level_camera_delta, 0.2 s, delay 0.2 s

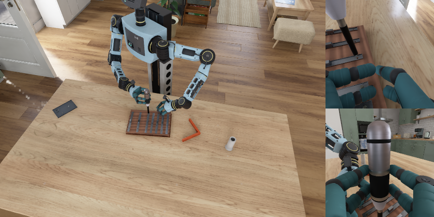R -107 984 891, 75 0 -66, -66 0 -75, 26, tips 19 -22 130, 19 20 130, -19 20 131, -19 -21 131. L -37 1105 919, -76 57 31, 37 0 93, 0, tips 1 -1 133, 19 -13 105, -19 -13 106, -19 13 106. Base. Camera 1166, 0 77 64, 100 1 0

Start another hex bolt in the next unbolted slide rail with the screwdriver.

R500503500500500500485t500520492i501469484m501467483r501533484 L502507498499499500500i500500500m500500500r500500500 B500500500
